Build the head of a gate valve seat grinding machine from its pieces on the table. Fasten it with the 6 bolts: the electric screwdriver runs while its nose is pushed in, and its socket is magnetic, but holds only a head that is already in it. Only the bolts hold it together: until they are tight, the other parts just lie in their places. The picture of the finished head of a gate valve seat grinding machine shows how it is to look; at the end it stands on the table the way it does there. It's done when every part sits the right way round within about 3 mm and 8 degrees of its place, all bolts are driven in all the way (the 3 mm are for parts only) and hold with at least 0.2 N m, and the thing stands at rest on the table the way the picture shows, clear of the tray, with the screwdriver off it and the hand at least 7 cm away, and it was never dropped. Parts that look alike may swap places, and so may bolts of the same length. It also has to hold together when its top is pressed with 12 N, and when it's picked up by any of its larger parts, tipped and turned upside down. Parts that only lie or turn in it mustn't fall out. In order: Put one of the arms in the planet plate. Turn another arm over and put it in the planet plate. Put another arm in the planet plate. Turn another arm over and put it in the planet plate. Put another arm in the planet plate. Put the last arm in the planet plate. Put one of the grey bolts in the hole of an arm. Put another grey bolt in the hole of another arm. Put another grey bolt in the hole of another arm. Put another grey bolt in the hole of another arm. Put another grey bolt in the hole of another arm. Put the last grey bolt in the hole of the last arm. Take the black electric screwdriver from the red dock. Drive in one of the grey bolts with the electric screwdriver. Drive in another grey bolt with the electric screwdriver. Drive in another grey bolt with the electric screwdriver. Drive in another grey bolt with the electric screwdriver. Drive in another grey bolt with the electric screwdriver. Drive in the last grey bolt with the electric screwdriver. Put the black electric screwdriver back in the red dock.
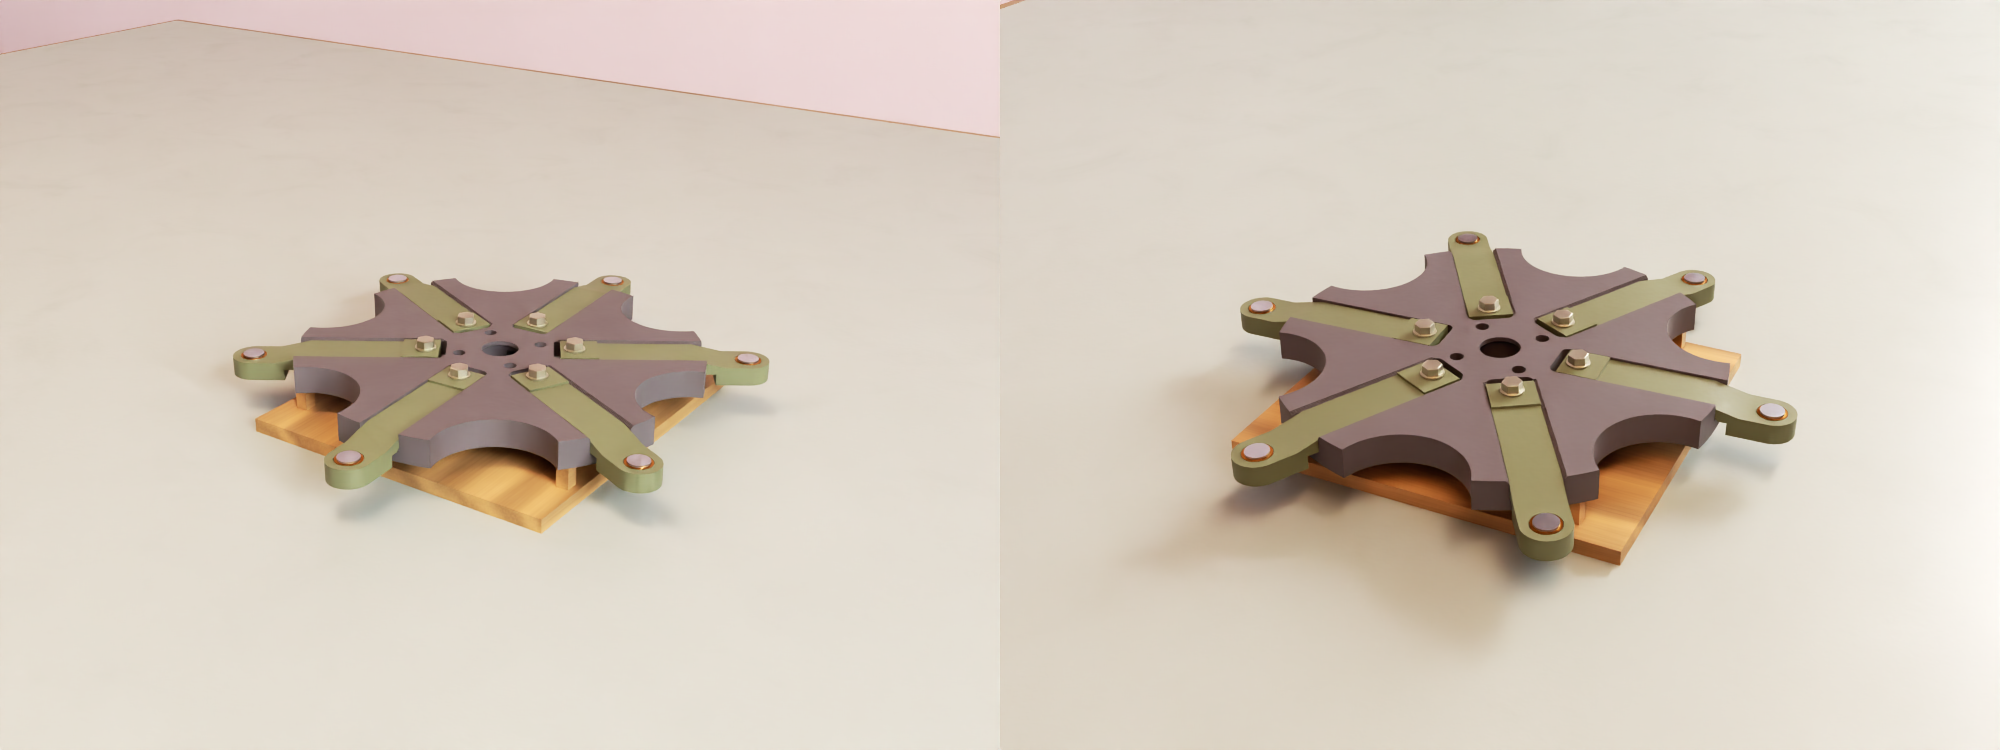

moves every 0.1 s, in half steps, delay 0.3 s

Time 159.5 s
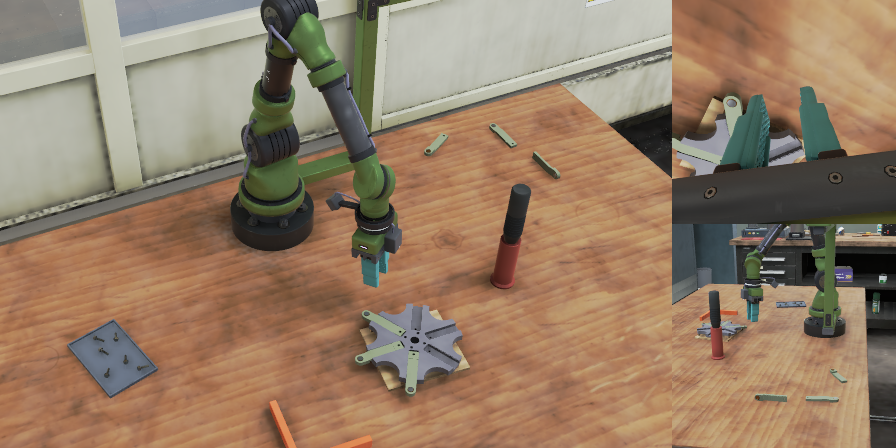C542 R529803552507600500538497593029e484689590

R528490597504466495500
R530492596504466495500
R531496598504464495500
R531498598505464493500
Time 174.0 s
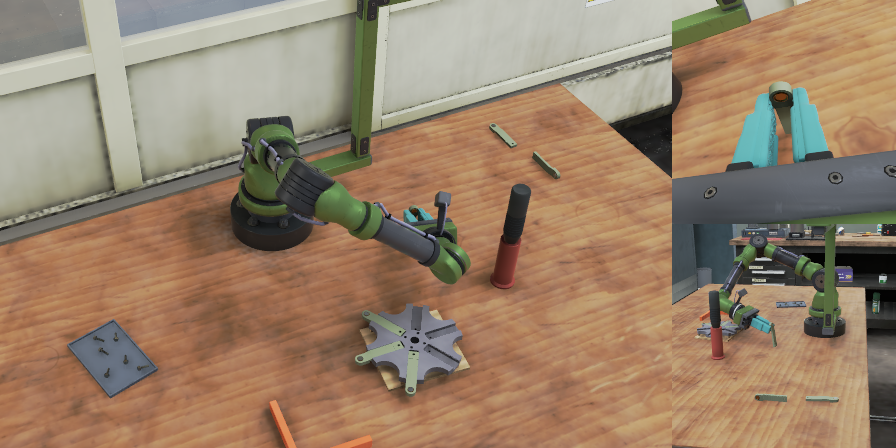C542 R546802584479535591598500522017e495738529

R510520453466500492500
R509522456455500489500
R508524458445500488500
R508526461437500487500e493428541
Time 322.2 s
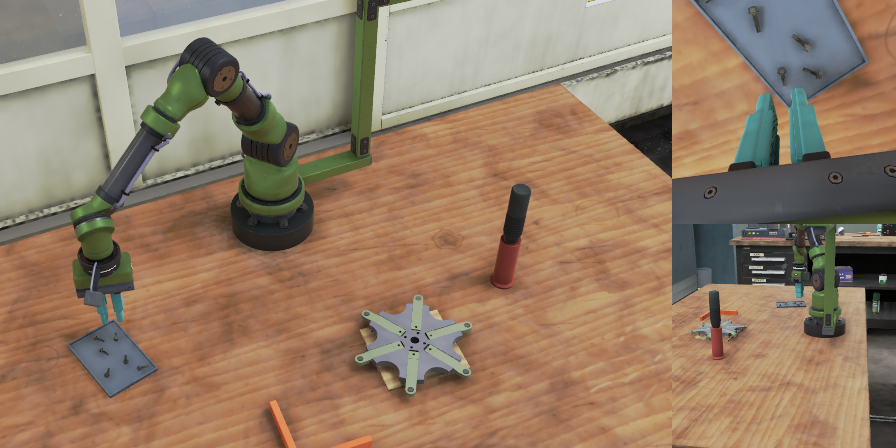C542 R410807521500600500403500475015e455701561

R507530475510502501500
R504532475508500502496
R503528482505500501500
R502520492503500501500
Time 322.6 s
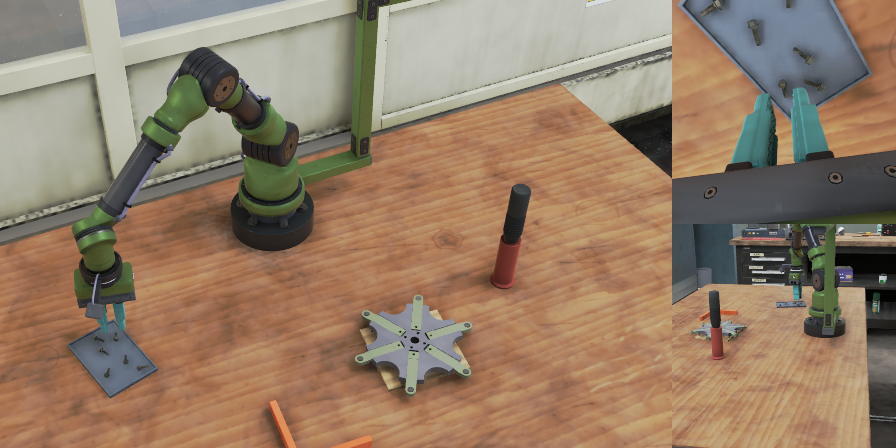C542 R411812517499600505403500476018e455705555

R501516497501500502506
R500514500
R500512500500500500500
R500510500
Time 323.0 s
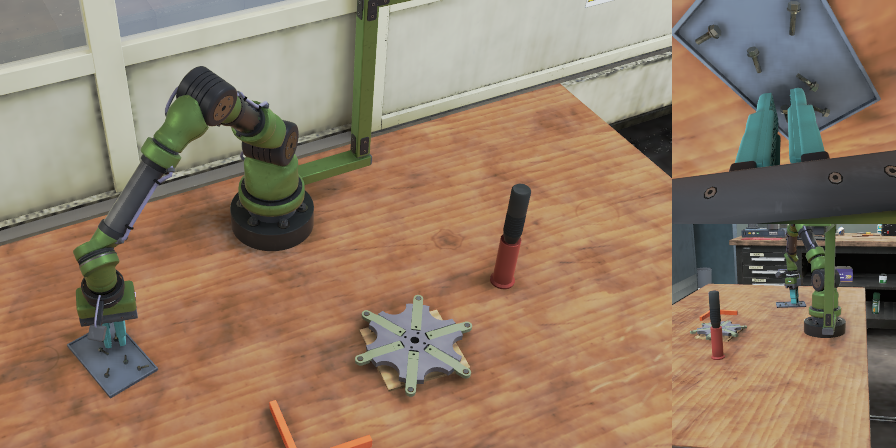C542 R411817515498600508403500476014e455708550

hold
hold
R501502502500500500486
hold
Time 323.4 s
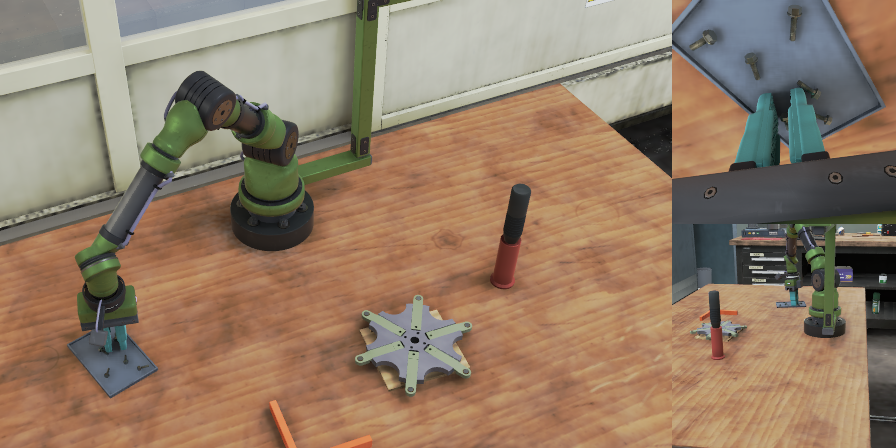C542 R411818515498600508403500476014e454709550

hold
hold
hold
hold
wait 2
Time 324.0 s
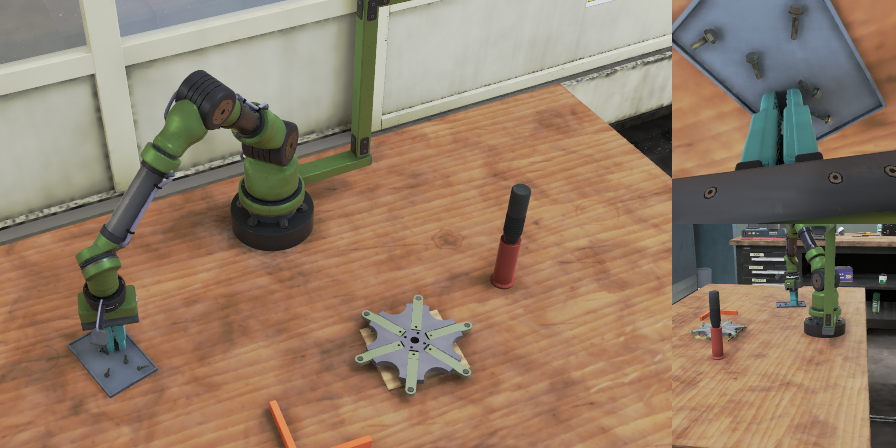C542 R411818515498600508403500476008e455709550

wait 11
R498494501
R498482501
R508470498501498497500
R524464498499494494500
R545460497498490488500
R568458498496484481500
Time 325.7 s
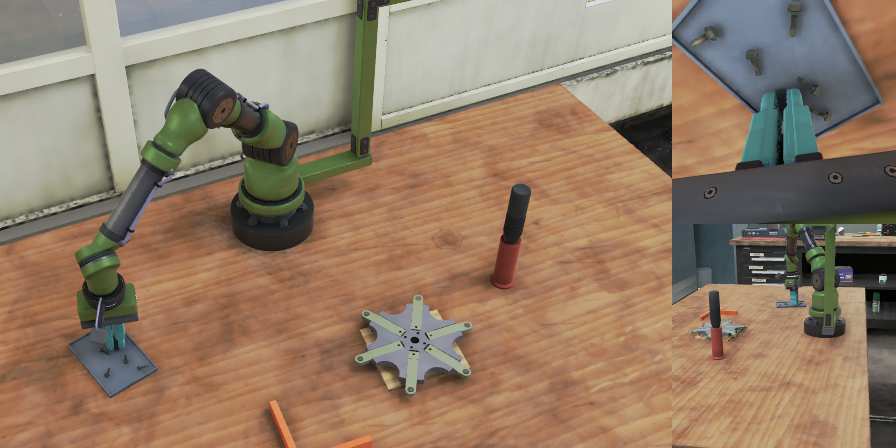C542 R411816515498600508403500476008e455708551

R584456498494480478500
R593456497492478474500
R596458498491478473500
R597460497491478473500
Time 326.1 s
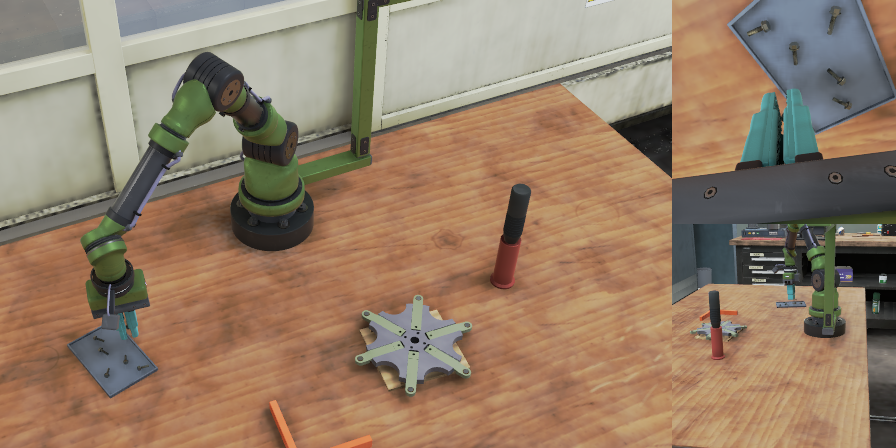C542 R423807515507600506406509467008e459701558

R599464496490478474500
R599470496488478475500
R599474496487480473500
R602478497487480473500
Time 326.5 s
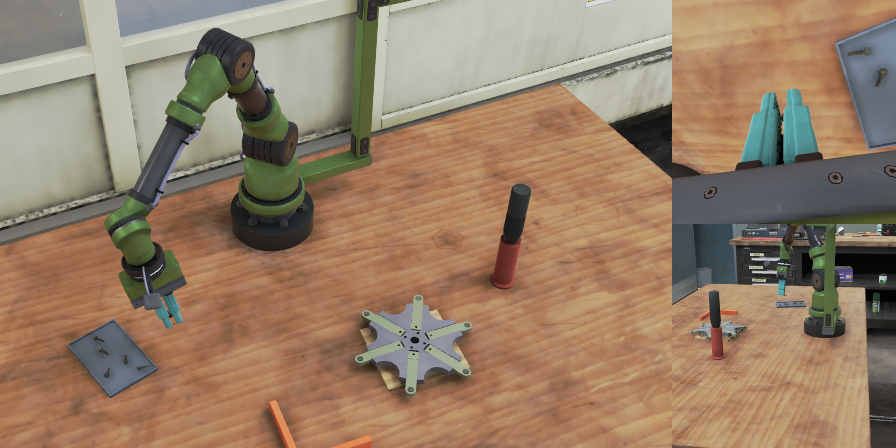C542 R444798514525597502416523451008e463696566

R602482497485480474500
R602486497484480477500
R602488497484480477500
R602492497482480476500
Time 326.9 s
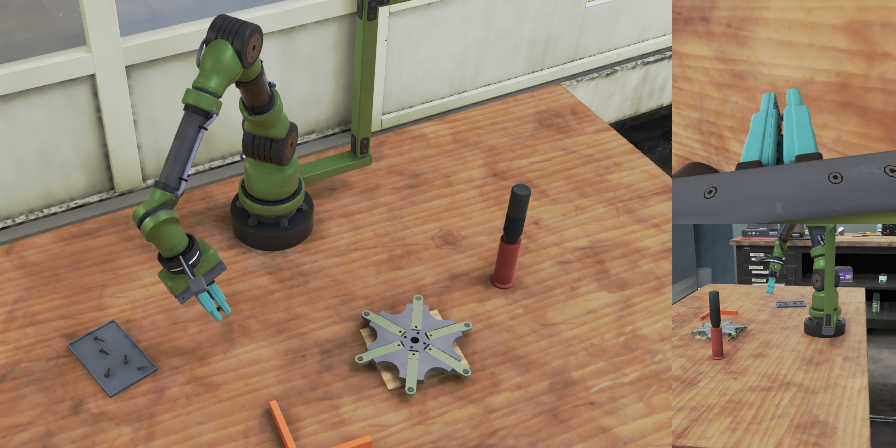C542 R465793513543590498431532436008e466694571

R603494499482482476500
R601496500482484476500e499500498
R598498499480484477500
R596500498477484476500
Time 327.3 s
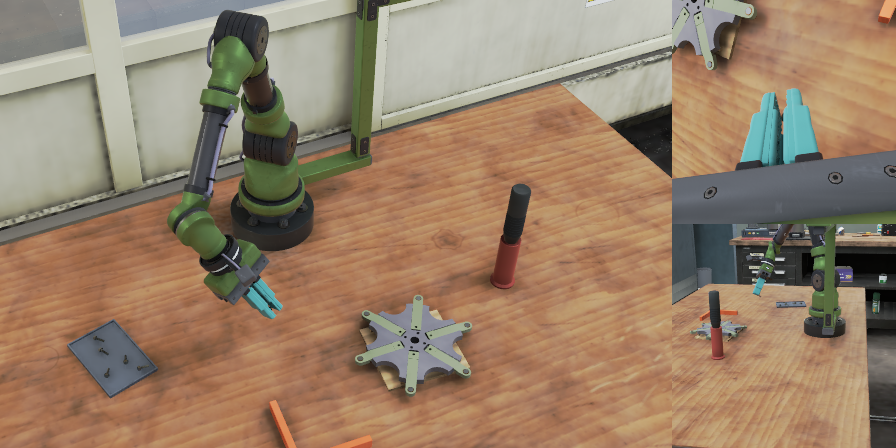C542 R488791513559581495447534422008e468693572

R598502499477484476500
R597506500477486476500
R595510501478488478500
R595514501476488479500
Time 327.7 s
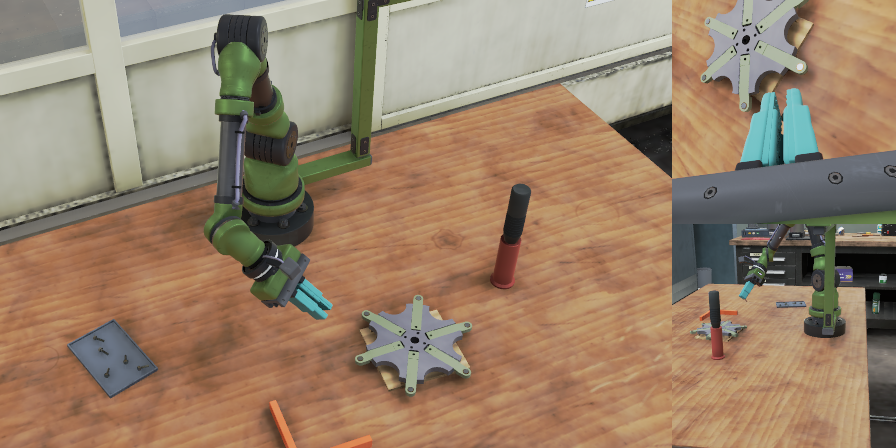C542 R509791512573568491463528412008e468694569

R595518501475488477500
R594522499475490477500
R587524499475492480500
R575524498478494482500
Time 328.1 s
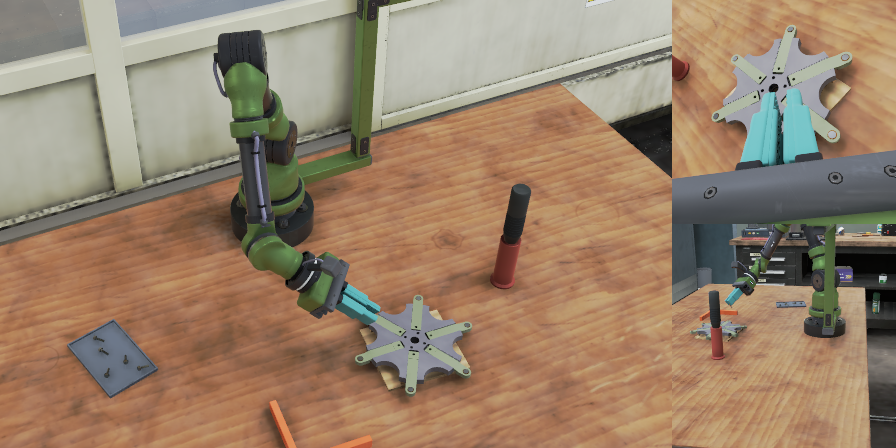C542 R530793512584554489476517404008e469699559

R559524498482494485500
R543526498487496489500
R525526499492498493500
R512526500
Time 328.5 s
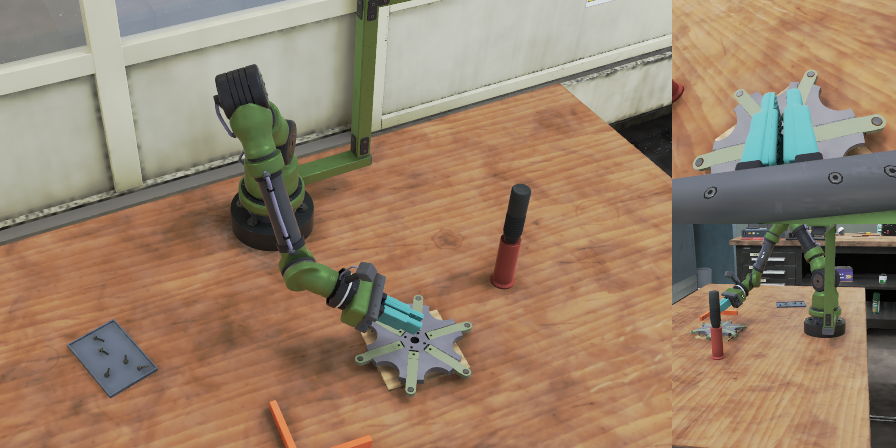C542 R549799512592537487485503401008e470709546

R503520501
R500510500
hold
hold
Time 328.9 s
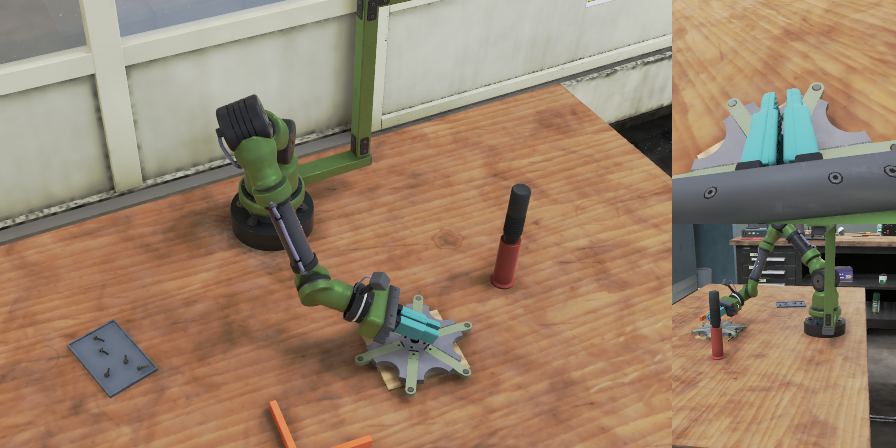C542 R553804512593534486486500401008e471715540

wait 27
R497502499
R497506499
R500506500
R500506500
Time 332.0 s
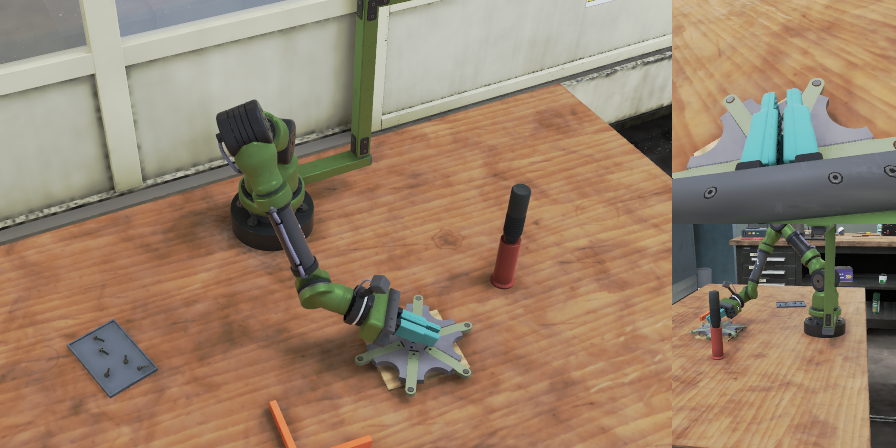C542 R553805512593534486486500401008e470715540

R500506500
hold
R500504500
R500504500
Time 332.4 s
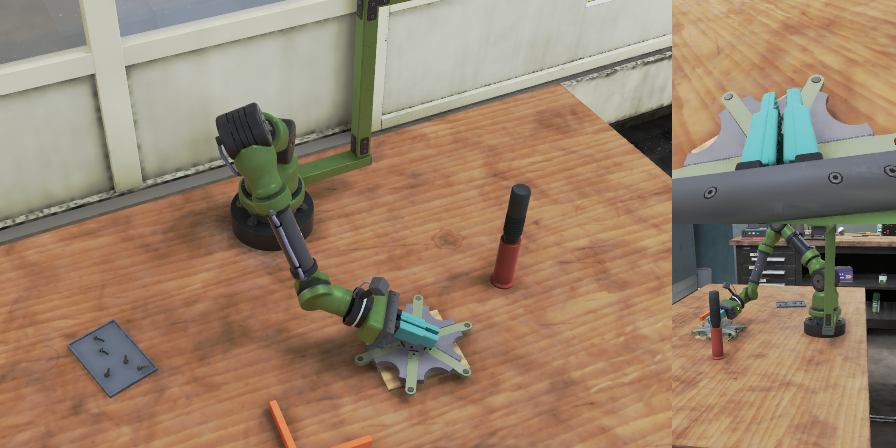C542 R553806512593534486486500401008e470716539

R499504498
R499506498
hold
hold
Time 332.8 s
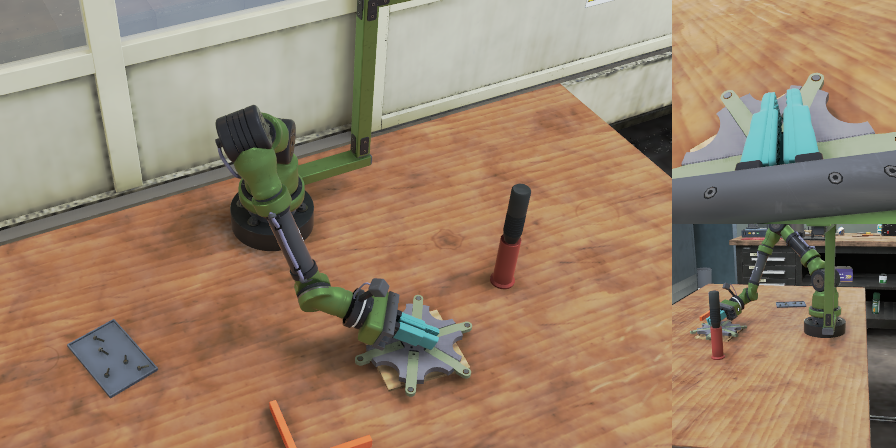C542 R553806512593534486486500401008e470717539

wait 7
R498502501
R498498501
R500496500
R503494501
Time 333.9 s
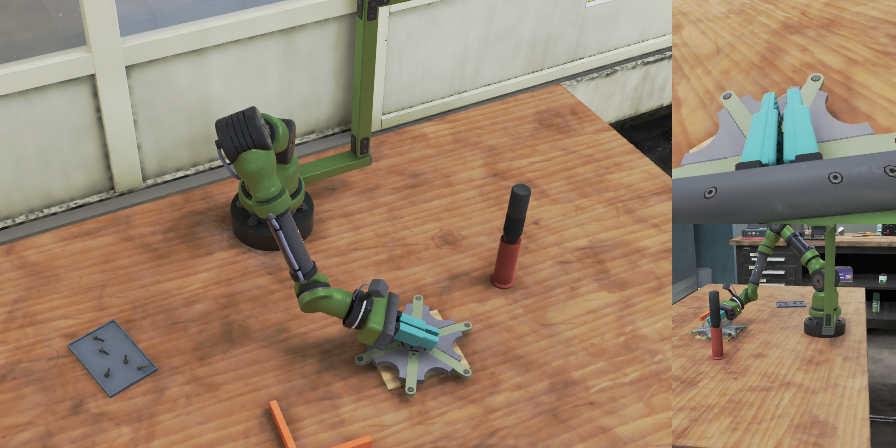C542 R553806512593533486486500401008e470717539

Re494500501
hold
hold
hold
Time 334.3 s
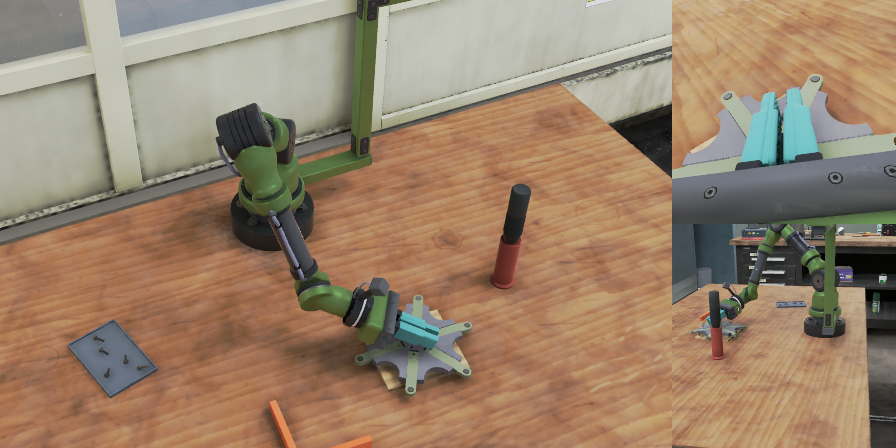C542 R553805512593534486486500401008e470716539

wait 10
R499502498
R499504498
R499504498
R500504500
R500504500
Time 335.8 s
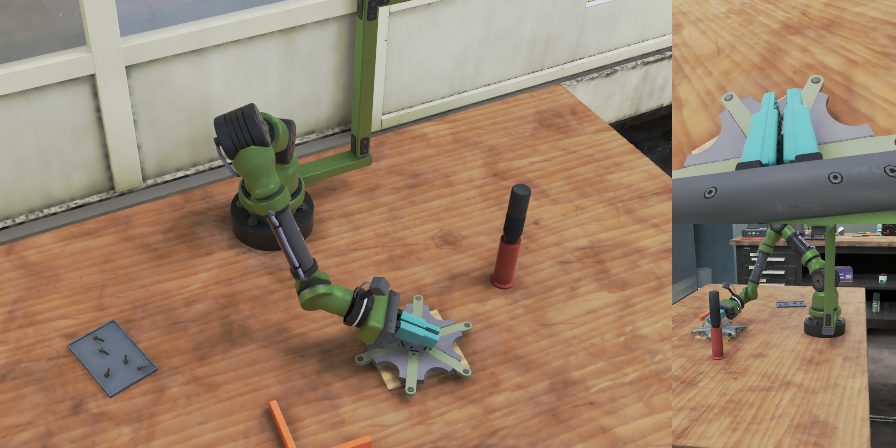C542 R553806512593534486486500401008e470717539

R500504500
hold
hold
hold
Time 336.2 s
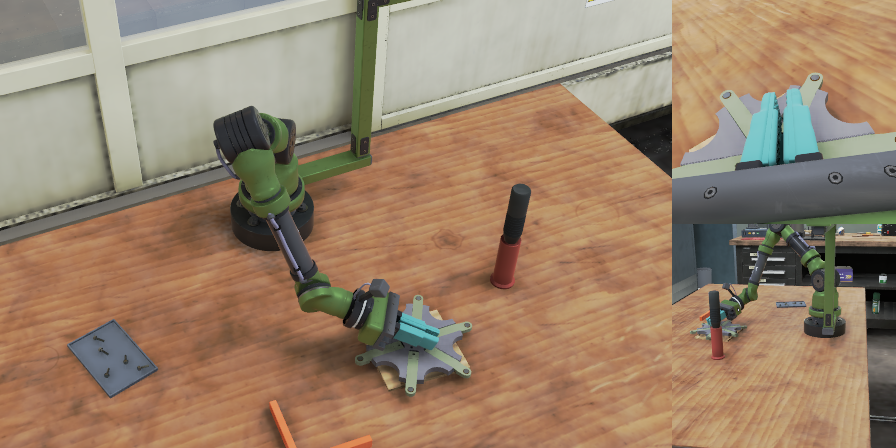C542 R553807512593534486486500401008e470717538

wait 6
R498502501
R498504501
R497504499
R497504499500500500515
R498502501500500500508
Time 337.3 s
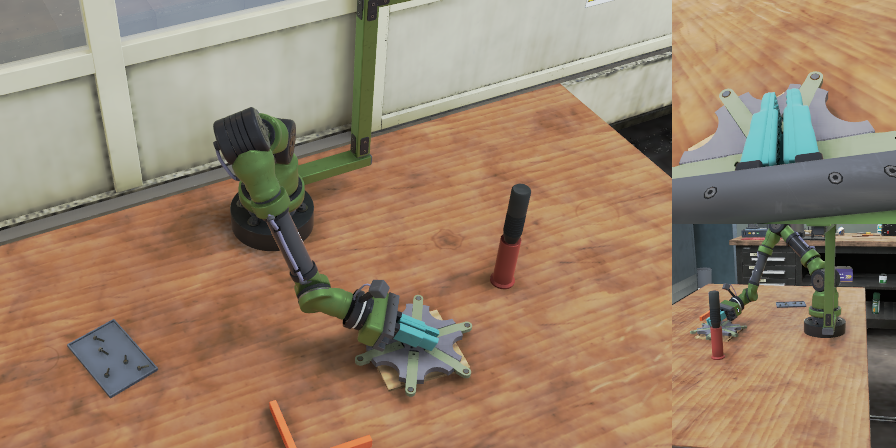C542 R553807512593534486486500401008e469718538

hold
hold
hold
hold
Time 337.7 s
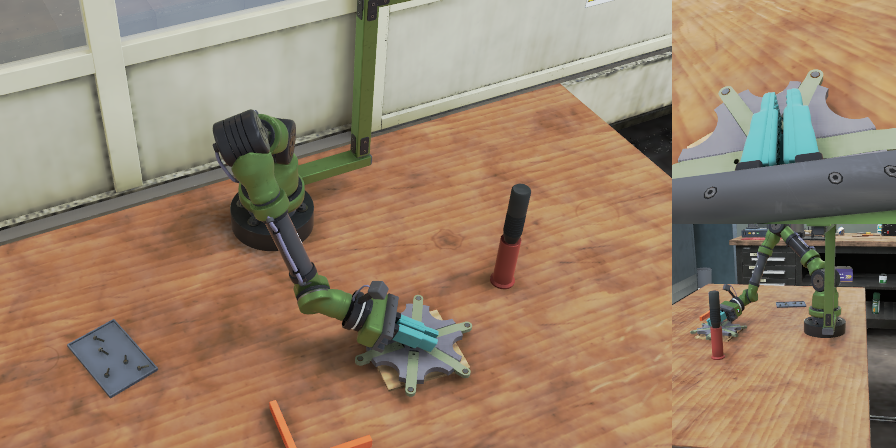C542 R552808512593534486486500401015e469718538

hold
hold
hold
hold
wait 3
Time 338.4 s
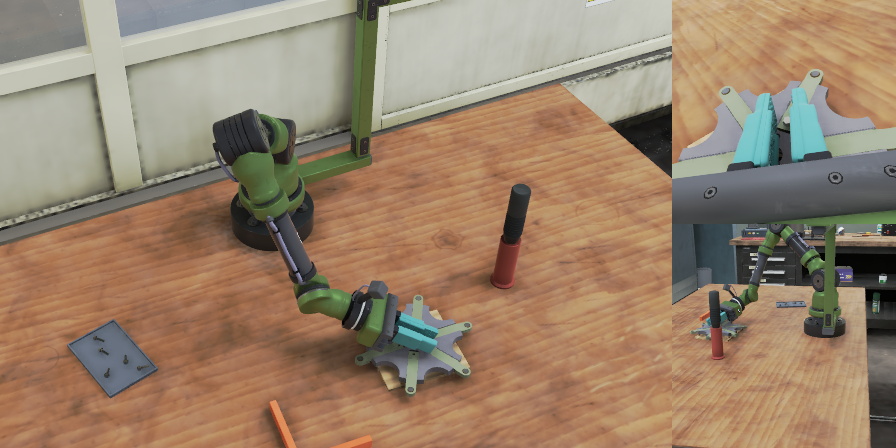C542 R552807512593534486486500401016e469718538

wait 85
R500494500
R500482500
R496472500498500501500
R486468499493498504500
R472472500485494511500
R452480500475488517500
R432488502466484522500
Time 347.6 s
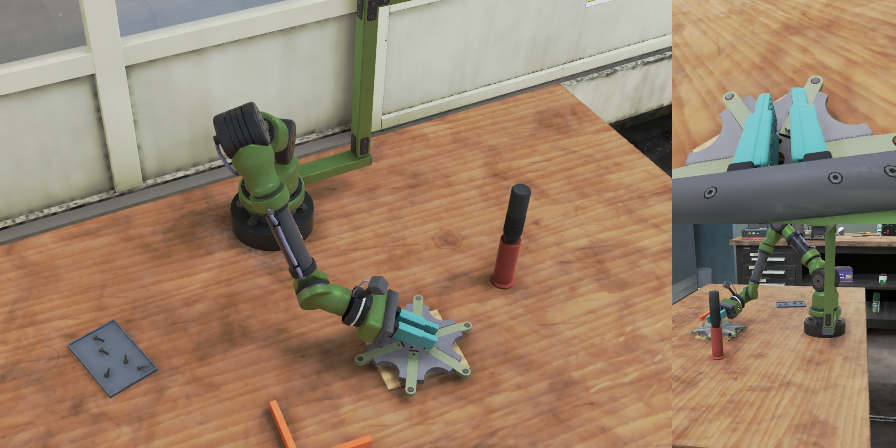C542 R552803512593535486486498401016e469713542

R417494504459478526500
R408494504456474528500
R404494502454472529500
R404496502455468530500
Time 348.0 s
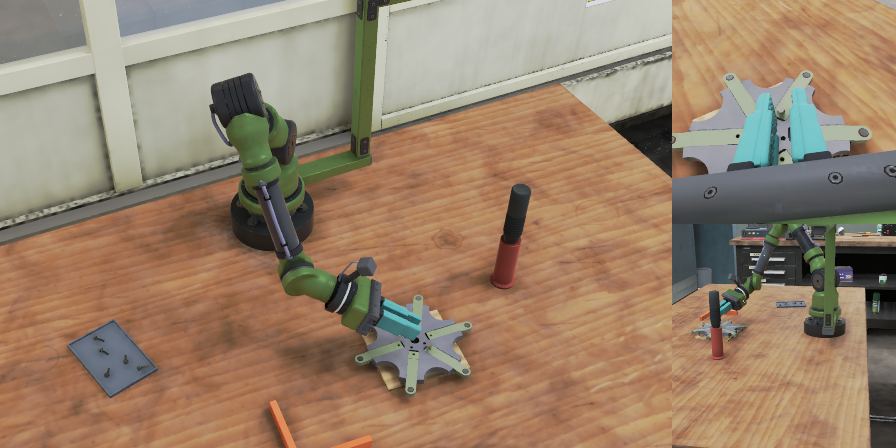C542 R540799513589544487497477403016e466705552

R403498503458466531500
R403498503460464530500
R403498503460462530500
R403498500461460529500e500486528
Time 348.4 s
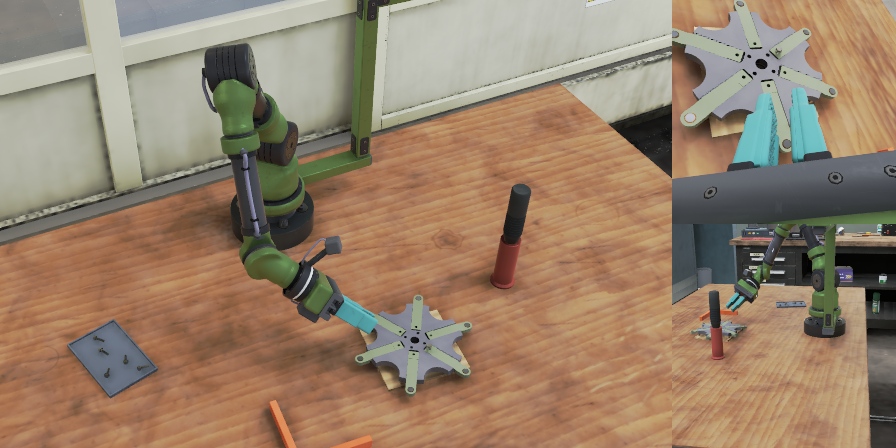C542 R519798513580559488525449418016e463698562

R403498500463458528500e507490521
R403500503466456529500
R403500503468456528500e502494512
R402500501468454528500
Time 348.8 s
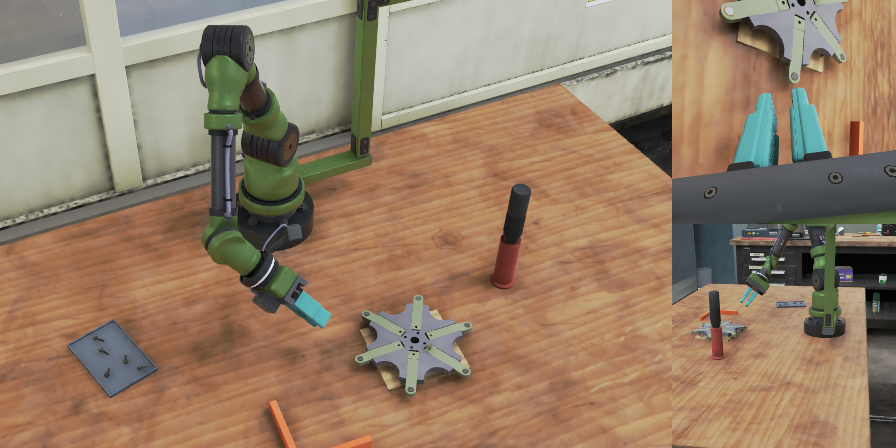C542 R498797514569572489557437447016e463695569

R404500502470452529500
R404502502475452528500e497500499
R404504502476452527500
R404504502476450527503e493504492
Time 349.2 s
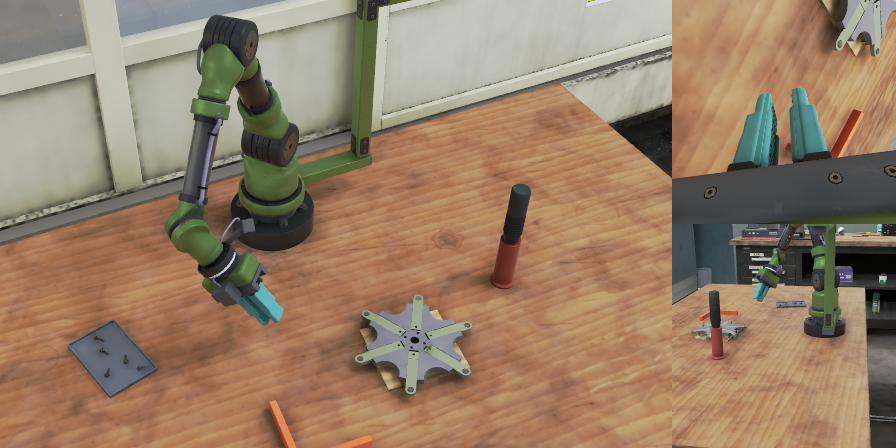C542 R477797514556583491581444486016e462694571

R403506503478448526500e496506489
R405506504483446526500
R403508503485446527500e489508485
R403510503485446527496
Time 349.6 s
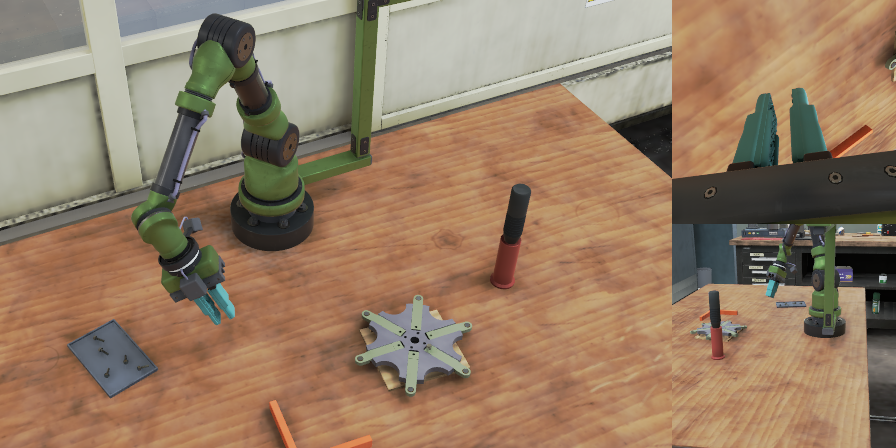C542 R456798515541591493589462527016e461695570

R404512502487444526500e487512482
R404514502492444526500e490516474
R406514501493444525506
R410516501495446524500e486518476
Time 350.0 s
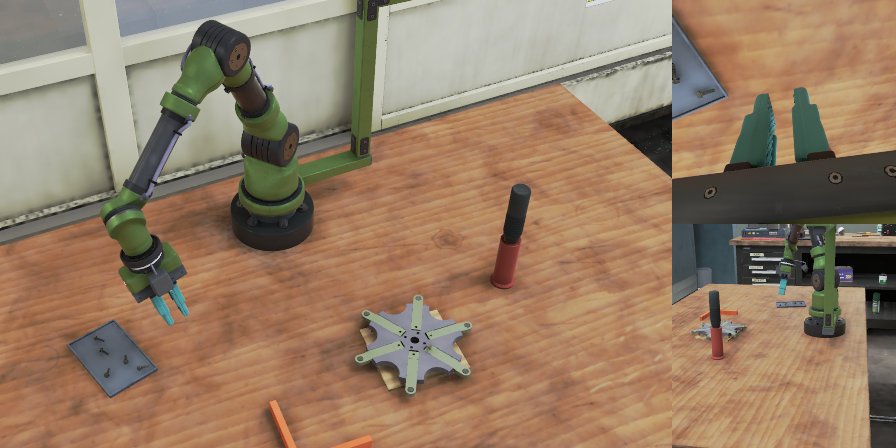C542 R435800516525597496575484564019e458697566

R420516502498452520500
R434514501500460516500
R448514502501470513500e489512485
R468514500501480509500
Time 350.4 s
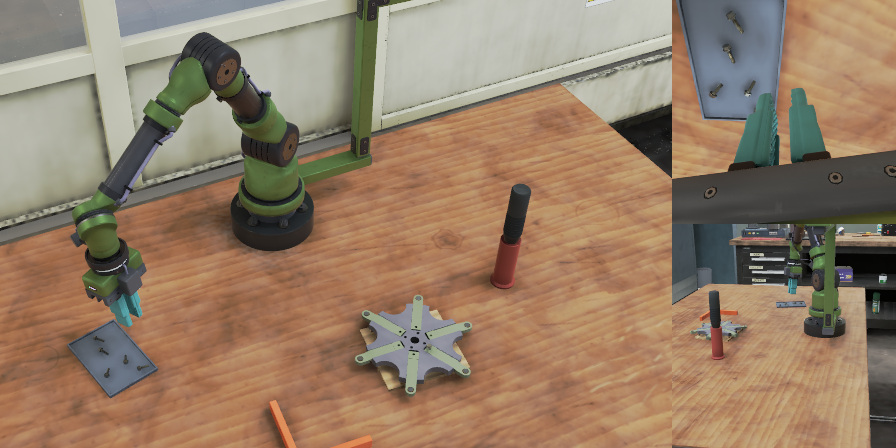C542 R415803516508600499544497590015e455701561

R484514500e504508486
R496512500499498503500
hold
R500502500
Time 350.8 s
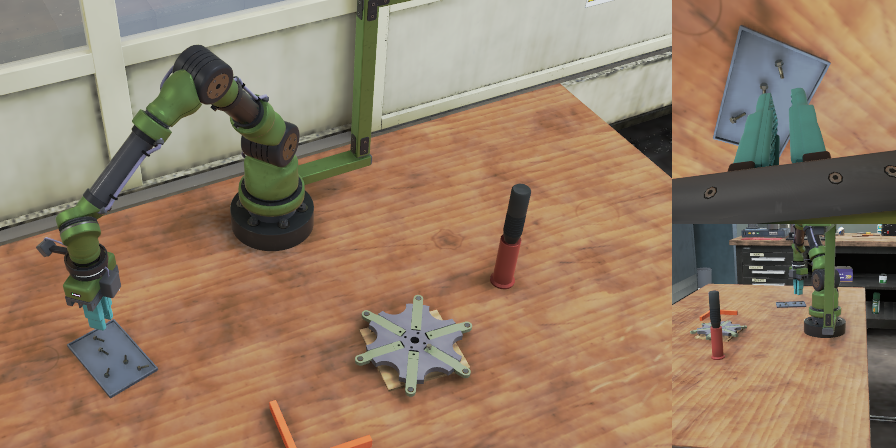C542 R405806516500600500526500597015e453704558

hold
hold
hold
hold
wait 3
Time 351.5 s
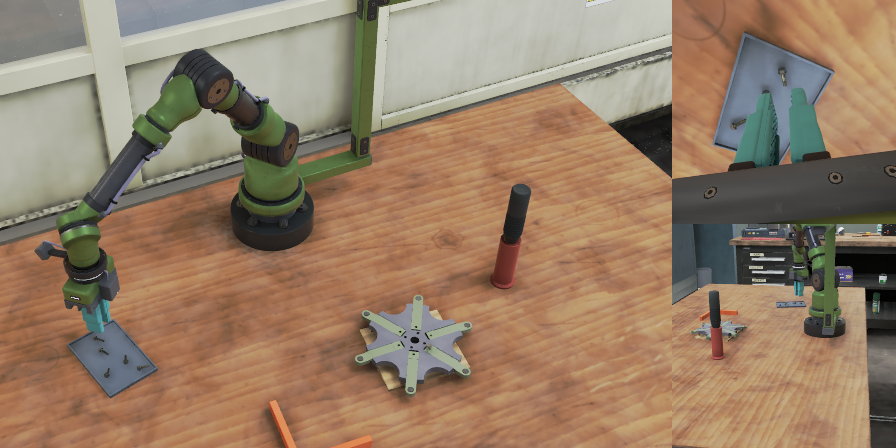C542 R405807516500600500526500597015e453704557

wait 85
R500502500500500500503
R494508501
R489516504
R481524506
R476528507500502500503
R481526506499502498503e488516486
R489520504500500500503
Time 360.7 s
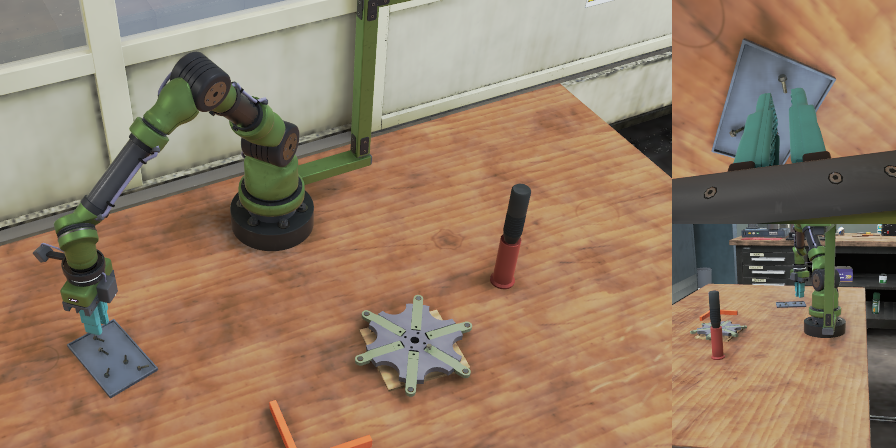C542 R403810517500600500526500597015e451706556

R494516501500500500503
R497514502500500500496e502508487
R498514501
R500514500
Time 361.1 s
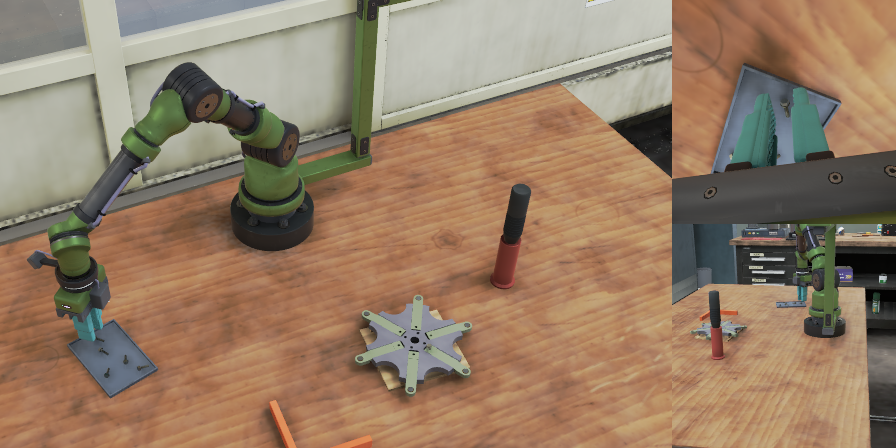C542 R400815518500600500527500596018e449709553

R500508500498500501506
hold
hold
R500500500500500500486
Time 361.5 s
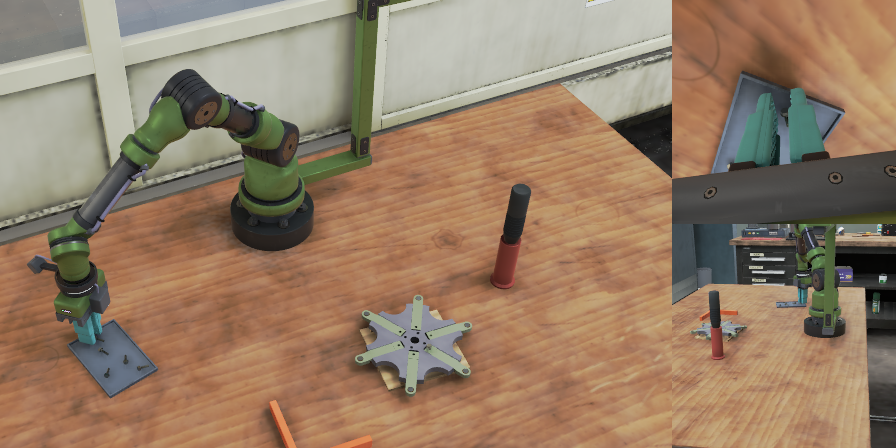C542 R399818518500600500526500596014e449710552

hold
hold
hold
hold
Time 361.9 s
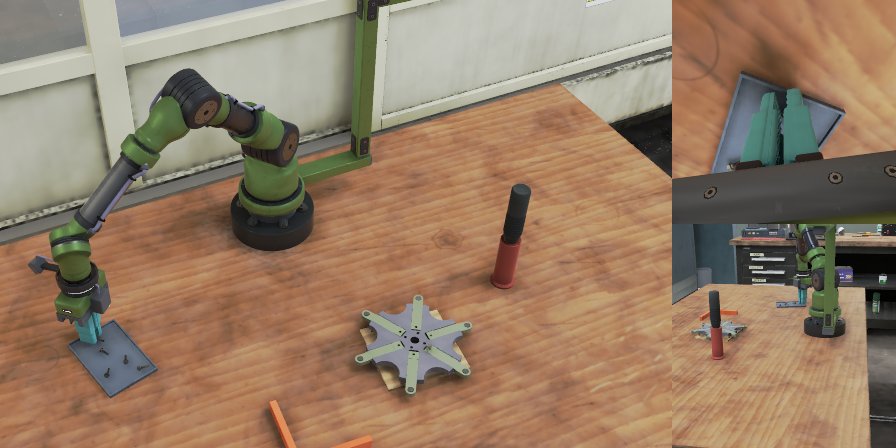C542 R399818518500600499526501596008e449710552

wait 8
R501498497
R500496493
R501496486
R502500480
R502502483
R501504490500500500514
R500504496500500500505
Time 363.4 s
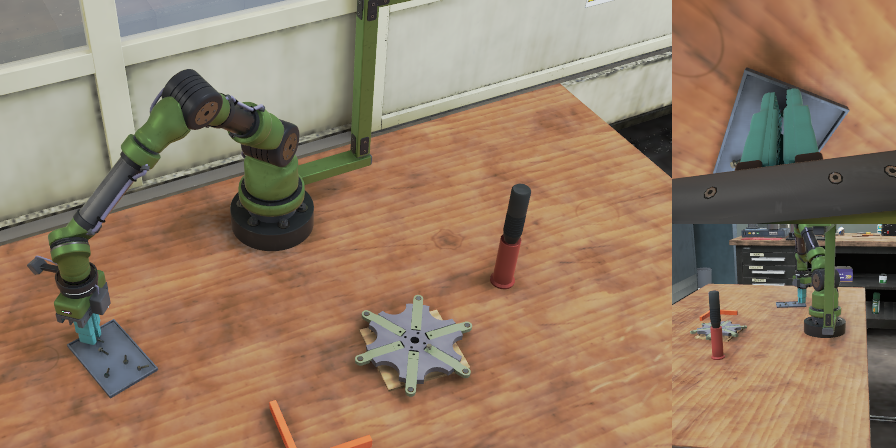C542 R400817515500600499526501596008e449711551

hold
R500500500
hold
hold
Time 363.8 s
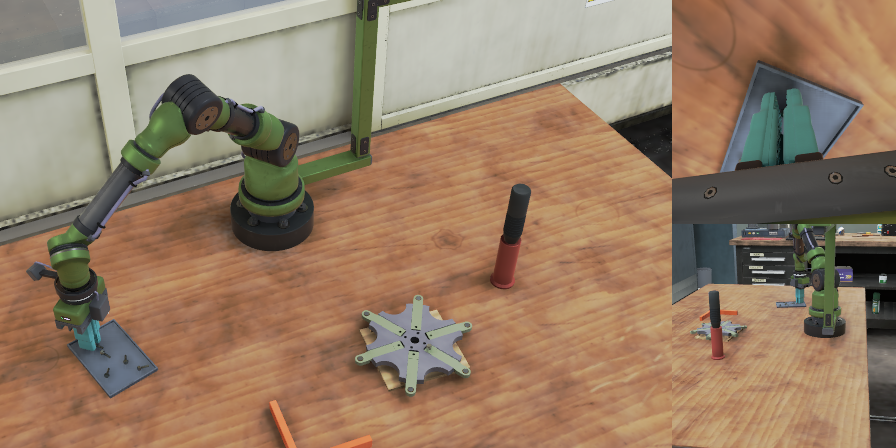C542 R400818514500600500526500596022e449712550

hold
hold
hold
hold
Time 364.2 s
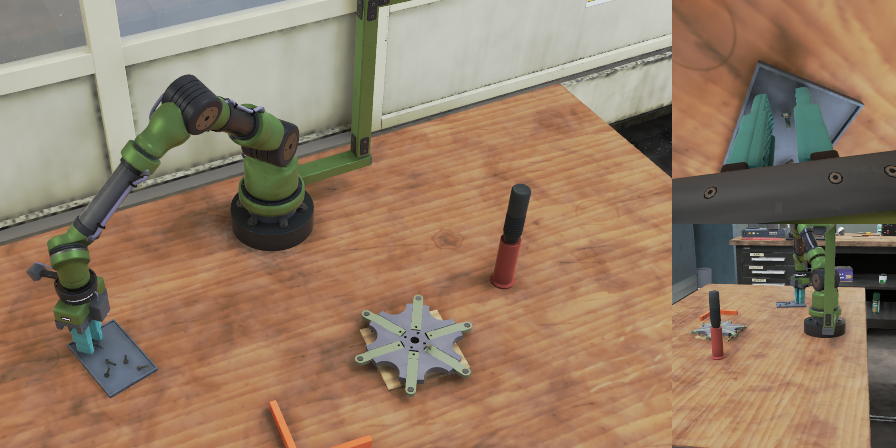C542 R400818514500600500526500596022e449712550

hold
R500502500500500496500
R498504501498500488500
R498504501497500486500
